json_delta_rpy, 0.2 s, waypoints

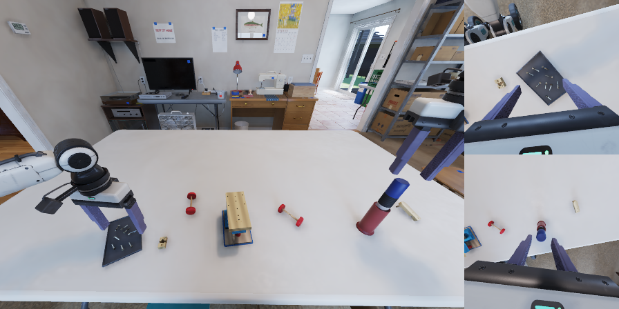R 457 -441 245, 0 0 -100, -35 -94 0, 52. L 437 332 46, 0 0 -100, 10 100 0, 112. Base. Camera 159 0 486, 84 0 -54, 0 -100 0

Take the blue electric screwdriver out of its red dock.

{"right": {"position": {"x": 0.6, "y": 0.4, "z": 1.9}}, "left": {"position": {"x": 3.1, "y": -4.5, "z": 0.9}, "rotation": {"roll": 0.0, "pitch": -0.2, "yaw": -16.5}, "grip": 0.56}, "base": {"forward": 0.1, "left": 0.0, "turn_left": 0.0}}
